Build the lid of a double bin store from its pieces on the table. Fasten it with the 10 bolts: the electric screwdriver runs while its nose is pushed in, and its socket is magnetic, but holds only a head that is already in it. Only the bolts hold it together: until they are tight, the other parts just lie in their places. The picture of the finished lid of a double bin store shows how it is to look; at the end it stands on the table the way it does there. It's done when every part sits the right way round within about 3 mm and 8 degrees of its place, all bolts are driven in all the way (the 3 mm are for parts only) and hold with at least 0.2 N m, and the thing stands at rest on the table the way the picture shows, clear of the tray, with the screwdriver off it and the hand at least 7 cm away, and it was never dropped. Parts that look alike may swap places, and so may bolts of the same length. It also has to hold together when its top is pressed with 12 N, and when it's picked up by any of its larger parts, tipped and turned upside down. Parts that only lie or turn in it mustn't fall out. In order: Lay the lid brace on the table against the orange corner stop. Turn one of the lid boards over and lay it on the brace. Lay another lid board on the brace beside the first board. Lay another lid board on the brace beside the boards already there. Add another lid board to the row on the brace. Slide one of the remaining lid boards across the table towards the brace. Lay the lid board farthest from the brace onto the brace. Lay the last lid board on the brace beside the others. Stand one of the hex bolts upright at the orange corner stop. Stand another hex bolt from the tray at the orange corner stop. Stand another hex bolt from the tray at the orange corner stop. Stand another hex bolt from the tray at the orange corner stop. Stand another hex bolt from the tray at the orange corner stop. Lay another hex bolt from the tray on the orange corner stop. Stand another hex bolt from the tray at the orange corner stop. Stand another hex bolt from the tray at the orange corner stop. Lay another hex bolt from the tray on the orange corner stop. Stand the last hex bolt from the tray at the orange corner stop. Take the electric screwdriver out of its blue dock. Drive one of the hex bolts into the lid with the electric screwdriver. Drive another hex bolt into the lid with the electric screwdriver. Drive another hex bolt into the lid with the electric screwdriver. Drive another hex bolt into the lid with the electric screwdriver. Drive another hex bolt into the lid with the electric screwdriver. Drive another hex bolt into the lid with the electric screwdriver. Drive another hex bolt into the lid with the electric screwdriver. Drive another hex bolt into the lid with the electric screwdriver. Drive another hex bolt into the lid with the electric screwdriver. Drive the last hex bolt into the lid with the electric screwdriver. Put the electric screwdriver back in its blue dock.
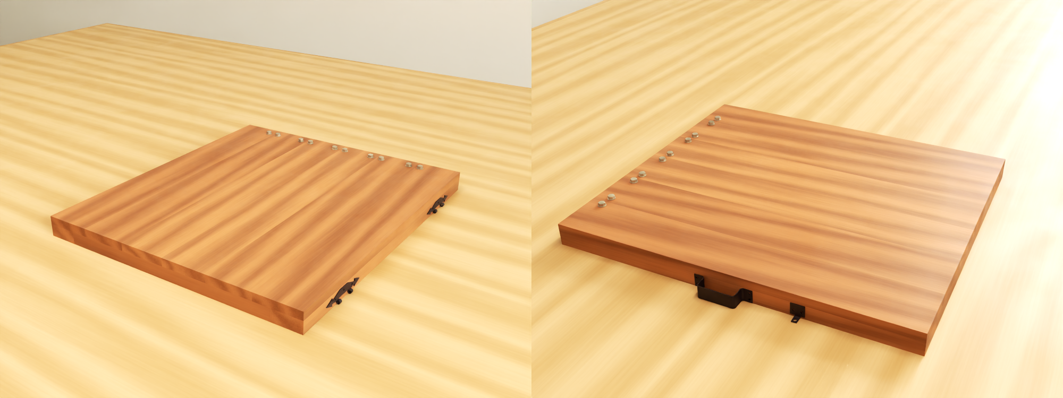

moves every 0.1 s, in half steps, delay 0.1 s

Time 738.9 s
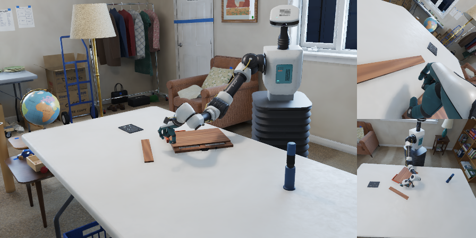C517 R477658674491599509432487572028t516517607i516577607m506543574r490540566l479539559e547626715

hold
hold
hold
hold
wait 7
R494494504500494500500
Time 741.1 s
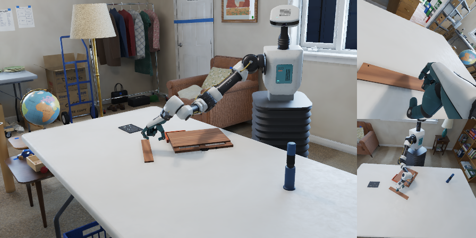C517 R458656677496600501401496511030t516516607i516579607m506543574r490540566l479539559e531621741

R474494508498466496500
R478496505500472496500
R480496505500476496500
R484500503500482498500
R488500505500488500500
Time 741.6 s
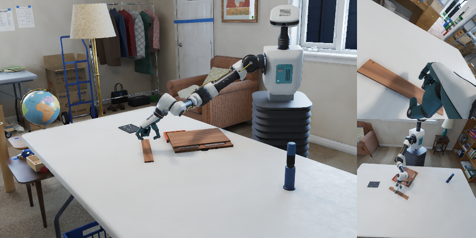C517 R452656678500600500401500487030t516516607i516579607m506543574r490540566l479539559e527616746

R494500502
hold
hold
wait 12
R502500504
R500514506
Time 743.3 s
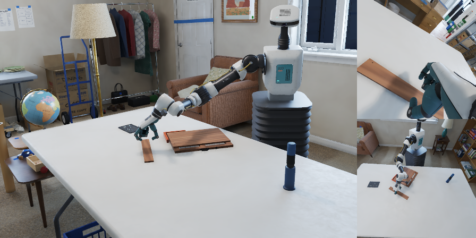C517 R451657678500600500401500485030t516516607i516579607m506543574r490540566l479539559e527616746

R501530508
R501544508
R499548508
R498544506
R498534504
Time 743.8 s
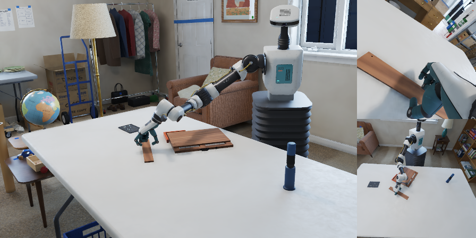C517 R450667679500600500401500485030t516516607i516579607m506543574r490540566l479539559e530620744

R502524504
R502514504
R502506502
R502500502
hold
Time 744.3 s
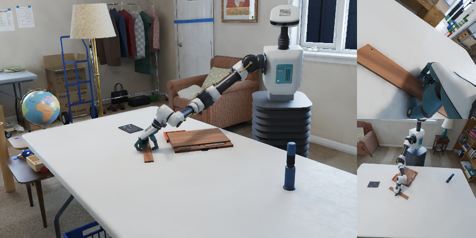C517 R450672679499600500401500484030t516516607i516579607m506543574r490540566l479539559e531621743

hold
Rt500499500
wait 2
Rt501501500i500499500
Rt500504500i500496500
R504498502t501508499i501492499m500500497r500500497l500500498
Rt501512497i502489497l501500497
Rt501511497i501490497m500500497r500500497
